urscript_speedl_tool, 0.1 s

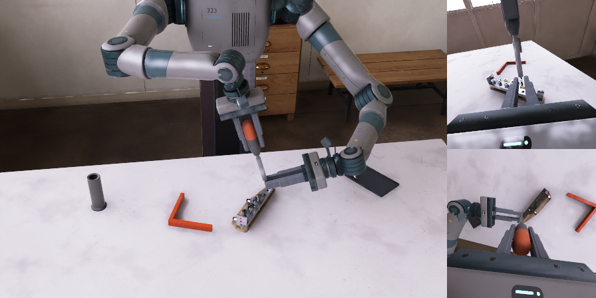R 82 814 1199, 27 96 4, -96 27 -4, 35. L 131 957 1201, -96 28 -3, -4 0 100, 16. Base. Camera 1032, 0 57 82, 100 1 0

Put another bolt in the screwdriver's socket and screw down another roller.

speedl(in_tool([0.007, 0.042, -0.034, 0.00, 0.00, 0.00]), a=5) # right
rq_move(205) # right
speedl(in_tool([0.000, 0.000, 0.000, 0.00, 0.00, 0.00]), a=5) # left
rq_move(223) # left
set_base([0.000, 0.000, 0.00])
